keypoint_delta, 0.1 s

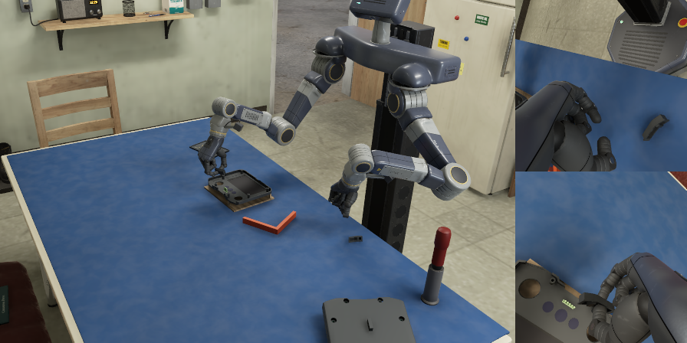R -121 880 1699, 26 96 8, -74 25 -63, 0, tips 17 34 107, 19 53 108, 7 44 67, -10 42 60, -21 41 54. L 288 895 1453, -19 94 -26, -2 -27 -96, 10, tips 17 -29 107, 17 -65 108, 7 -44 75, -10 -40 66, -21 -39 59. Base. Camera 1728, 1 45 89, 100 -2 0

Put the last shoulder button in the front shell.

R494503523490505482486502487t500501499i500498499m500500500r500500500l500500500 L502504485525508508518505518t500500500i500500500m500500500r500500500l500501500 B500500500
